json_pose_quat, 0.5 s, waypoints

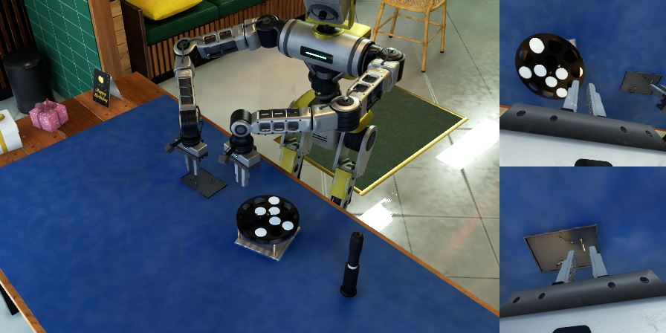R 433 -284 44, 0 0 -100, -9 -100 0, 26. L 523 -8 192, 1 0 -100, -25 -97 0, 16. Base. Camera 1542 733 1280, -63 -44 -64, -57 82 -1
{"right": {"position": [0.433, -0.284, 0.044], "rotation": [0.000, 0.999, -0.047, 0.001], "gripper": 0.026}, "left": {"position": [0.523, -0.008, 0.192], "rotation": [0.001, -0.992, 0.128, -0.003], "gripper": 0.016}, "base": [0.000, 0.000, 0.000]}

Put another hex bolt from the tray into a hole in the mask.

{"right": {"position": [0.433, -0.284, 0.041], "rotation": [0.001, 0.999, -0.047, 0.001]}, "left": {"position": [0.517, -0.035, 0.214]}}
